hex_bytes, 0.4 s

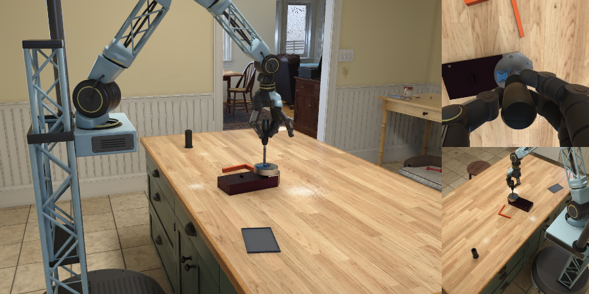R 183 384 1613, 3 99 10, 96 -5 26, 16, tips 0 -21 175, 30 14 177, 0 18 177, -30 95 176. Camera 1362, 0 26 96, 100 0 0

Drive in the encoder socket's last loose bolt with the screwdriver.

800800800800800800FD7800800800800800800800800800800800800
